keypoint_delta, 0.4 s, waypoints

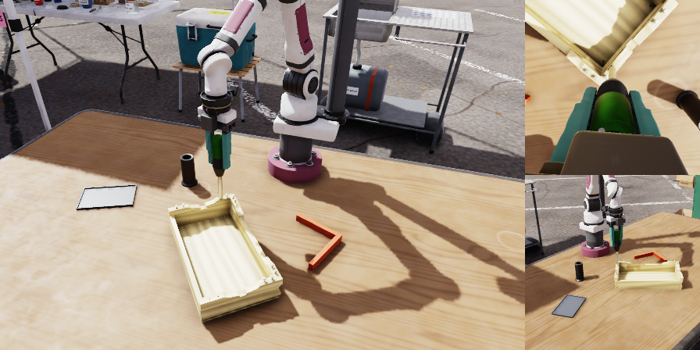R -95 512 815, 0 100 0, -85 0 53, 33. Camera 688, 1 56 83, 100 -2 0

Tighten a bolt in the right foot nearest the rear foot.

R500503500472501518528501483
